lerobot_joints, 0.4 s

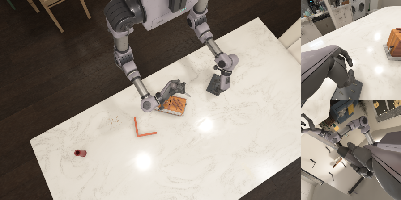R joints -10 3 91 -68 90 -20, 368 -57 389, 63 69 35, -75 66 5, 0, tips 63 97 79, 21 36 79, 5 30 64, -10 30 63, -28 42 73. L joints -9 3 97 31 -60 -16, 388 193 91, -15 -32 -94, -96 27 6, 1, tips 15 -35 109, 22 -58 110, 5 -44 74, -11 -40 66, -27 -38 60. Torso joints 630. Base. Camera 572 -395 1358, -25 14 -96, 51 86 0
{"right_j1.pos": -9.6, "right_j2.pos": 3.5, "right_j3.pos": 90.8, "right_j4.pos": -68.1, "right_j5.pos": 90.0, "right_j6.pos": -19.7, "right_grip.pos": 0, "right_thumb_x.pos": 63.0, "right_thumb_y.pos": 97.1, "right_thumb_z.pos": 78.5, "right_index_x.pos": 20.7, "right_index_y.pos": 36.3, "right_index_z.pos": 79.3, "right_middle_x.pos": 5.0, "right_middle_y.pos": 30.1, "right_middle_z.pos": 64.1, "right_ring_x.pos": -10.4, "right_ring_y.pos": 29.7, "right_ring_z.pos": 62.6, "right_little_x.pos": -27.7, "right_little_y.pos": 42.1, "right_little_z.pos": 72.7, "left_j1.pos": -9.5, "left_j2.pos": 3.1, "left_j3.pos": 96.8, "left_j4.pos": 31.4, "left_j5.pos": -60.1, "left_j6.pos": -16.1, "left_grip.pos": 1, "left_thumb_x.pos": 15.2, "left_thumb_y.pos": -34.9, "left_thumb_z.pos": 108.6, "left_index_x.pos": 21.8, "left_index_y.pos": -57.8, "left_index_z.pos": 109.6, "left_middle_x.pos": 5.0, "left_middle_y.pos": -43.8, "left_middle_z.pos": 74.3, "left_ring_x.pos": -11.3, "left_ring_y.pos": -39.7, "left_ring_z.pos": 65.7, "left_little_x.pos": -27.0, "left_little_y.pos": -37.5, "left_little_z.pos": 59.8, "t1.pos": 630.0, "forward.pos": 0.0, "left.pos": 0.0, "turn_left.pos": 0.0}

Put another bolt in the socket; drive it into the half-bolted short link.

{"right_j1.pos": -5.5, "right_j2.pos": -0.1, "right_j3.pos": 87.9, "right_j4.pos": -66.1, "right_j5.pos": 96.0, "right_j6.pos": -22.2, "right_grip.pos": 0, "right_thumb_x.pos": 64.9, "right_thumb_y.pos": 95.2, "right_thumb_z.pos": 80.2, "right_index_x.pos": 20.7, "right_index_y.pos": 35.2, "right_index_z.pos": 74.7, "right_middle_x.pos": 5.0, "right_middle_y.pos": 31.4, "right_middle_z.pos": 60.2, "right_ring_x.pos": -10.4, "right_ring_y.pos": 30.9, "right_ring_z.pos": 59.0, "right_little_x.pos": -28.0, "right_little_y.pos": 42.2, "right_little_z.pos": 71.3, "left_j1.pos": -14.5, "left_j2.pos": 0.1, "left_j3.pos": 90.6, "left_j4.pos": 15.7, "left_j5.pos": -41.9, "left_j6.pos": -22.1, "left_grip.pos": 1, "left_thumb_x.pos": 15.3, "left_thumb_y.pos": -34.8, "left_thumb_z.pos": 108.6, "left_index_x.pos": 21.7, "left_index_y.pos": -57.9, "left_index_z.pos": 109.6, "left_middle_x.pos": 5.0, "left_middle_y.pos": -43.8, "left_middle_z.pos": 74.4, "left_ring_x.pos": -11.5, "left_ring_y.pos": -40.2, "left_ring_z.pos": 65.3, "left_little_x.pos": -27.3, "left_little_y.pos": -37.5, "left_little_z.pos": 59.9, "t1.pos": 630.1, "forward.pos": 0.0, "left.pos": 0.0, "turn_left.pos": 0.0}
